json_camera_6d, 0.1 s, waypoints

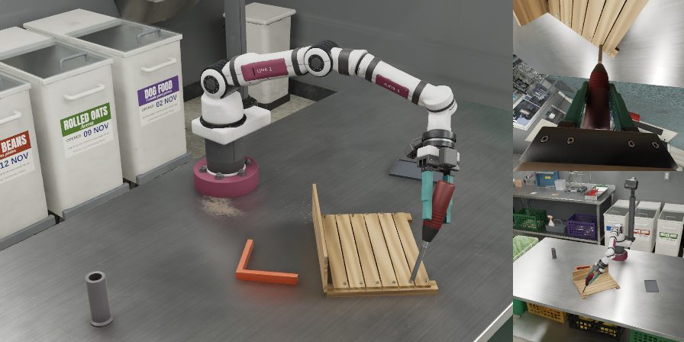R 365 91 1553, -9 97 -24, 89 19 42, 37. Camera 952, -3 -89 -45
{"arm": {"position": [0.365, 0.091, 1.553], "rotation": [-0.447, 0.181, 0.876, 0.890, 0.186, 0.416], "gripper": 0.037}}

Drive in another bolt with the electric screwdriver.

{"arm": {"position": [0.362, 0.081, 1.544], "rotation": [-0.427, 0.169, 0.888, 0.903, 0.127, 0.410], "gripper": 0.000}}
